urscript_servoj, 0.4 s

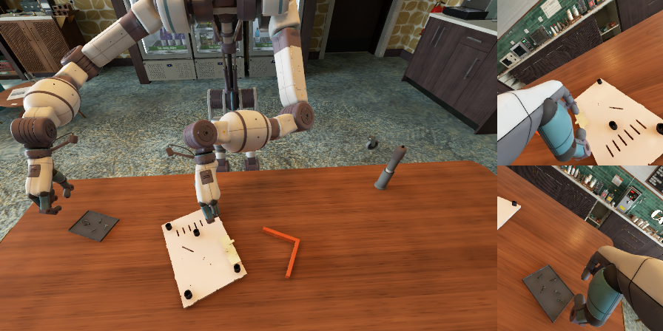R joints 10 65 -9 96 57 -48 12, 606 -583 878, 0 1 -100, 100 0 0, 20, tips 24 30 133, 25 87 135, 9 54 92. L joints 46 10 -54 96 1 -95 67, 673 -75 880, 0 -1 -100, -96 -26 0, 20, tips 24 -30 133, 25 -87 135, 9 -54 93. Torso joints 555. Base. Camera 1112 38 1487, -73 3 -68, 5 100 -2
servoj([0.1764, 1.1276, -0.1515, 1.6724, 0.9921, -0.8432, 0.2071]) # right
rq_move(211) # right
set_thumb([0.024, 0.030, 0.133]) # right
set_index([0.025, 0.087, 0.135]) # right
set_middle([0.009, 0.054, 0.092]) # right
servoj([0.8031, 0.1833, -0.9434, 1.6747, 0.0114, -1.6496, 1.1650]) # left
rq_move(212) # left
set_thumb([0.024, -0.030, 0.133]) # left
set_index([0.025, -0.087, 0.135]) # left
set_middle([0.009, -0.054, 0.093]) # left
set_torso([0.555])
set_base([0.000, 0.000, 0.0000])

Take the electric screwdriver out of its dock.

servoj([0.1771, 1.1287, -0.1508, 1.6747, 0.9900, -0.8450, 0.2096]) # right
set_thumb([0.024, 0.029, 0.133]) # right
set_index([0.024, 0.087, 0.135]) # right
servoj([0.7603, 0.3514, -0.8798, 1.8729, 0.0904, -1.6984, 1.1287]) # left
rq_move(211) # left
set_thumb([0.024, -0.030, 0.134]) # left
set_index([0.026, -0.086, 0.135]) # left
